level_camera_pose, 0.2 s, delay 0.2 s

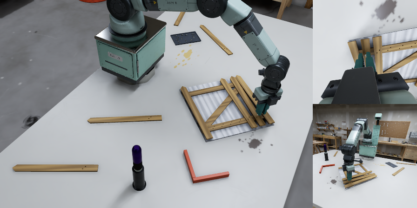R 427 902 829, 0 100 1, -96 0 -29, 11. Camera 958, 0 72 69, 100 0 0
R607725457500600501404500471011

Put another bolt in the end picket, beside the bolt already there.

R605722473500600501404500472012
